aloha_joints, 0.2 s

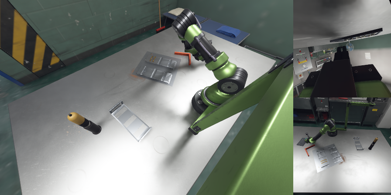R joints -11 61 -51 115 -45 43 -61, 202 -351 44, -54 -73 -43, 81 -59 -1, 5. Camera 31 455 531, 39 -35 -85, -66 -75 0
[-0.194, 1.073, -0.896, 2.006, -0.780, 0.751, -1.064, 0.05]

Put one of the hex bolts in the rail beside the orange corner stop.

[-0.275, 0.866, -0.892, 2.112, -0.808, 0.638, -1.120, 0.00]
